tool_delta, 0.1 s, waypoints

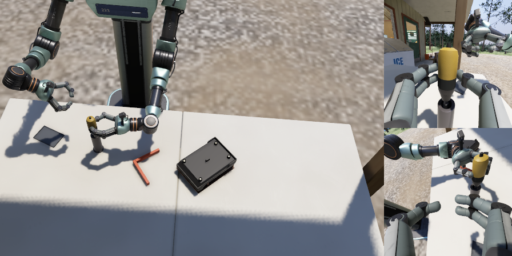R -417 1182 973, 82 57 4, -11 22 -97, 24, tips 0 -21 129, 12 20 130, -12 20 131. L -320 1221 879, -99 -10 -14, -14 -1 99, 30, tips 0 23 144, 12 -25 146, -12 -25 146. Base. Camera 2164, 6 81 59, 100 -7 0

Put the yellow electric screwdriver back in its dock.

R500500500499500500499t500500500i500500500m500500500 L492500500500499500486t500477489i500519494m500519494 B500500500
